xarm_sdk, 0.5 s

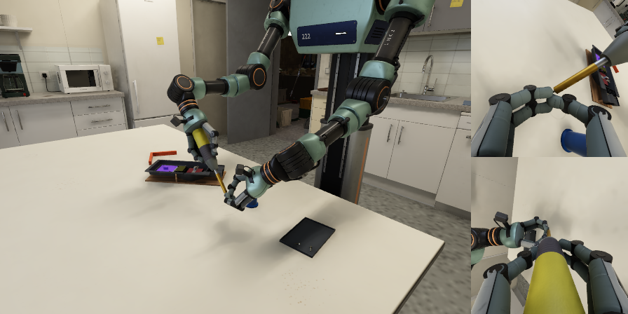R 586 -49 958, 0 65 -76, 30 -73 -62, 28, tips 0 -24 145, 12 21 146, -12 21 146. L 583 40 851, 34 -71 -62, -56 -68 47, 0, tips 0 4 129, 12 -4 130, -12 -2 130. Base. Camera 984 568 1221, -59 -73 -35, -78 63 0
right.set_servo_cartesian([586.4, -48.8, 957.6, -141.0, -11.3, 13.3])
right.set_gripper_position(189)
right.move_thumb(0.0, -23.8, 145.4)
right.move_index(11.5, 21.2, 146.1)
right.move_middle(-11.5, 21.5, 146.1)
left.set_servo_cartesian([583.0, 40.0, 851.1, 142.9, -38.9, -14.3])
left.set_gripper_position(0)
left.move_thumb(0.0, 4.4, 129.1)
left.move_index(11.5, -3.7, 130.4)
left.move_middle(-11.5, -2.5, 129.9)
base.move(0.0, 0.0, 0.0)

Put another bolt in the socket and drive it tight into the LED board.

right.set_servo_cartesian([585.9, -48.0, 957.3, -140.2, 8.7, -9.5])
right.set_gripper_position(88)
right.move_thumb(0.0, -0.8, 136.3)
right.move_index(11.5, 0.3, 138.1)
right.move_middle(-11.5, 2.5, 138.3)
left.set_servo_cartesian([583.0, 40.0, 851.4, 142.9, -38.9, -14.3])
left.move_thumb(0.0, -0.6, 125.7)
left.move_index(11.5, 0.2, 128.3)
left.move_middle(-11.5, 0.9, 127.7)
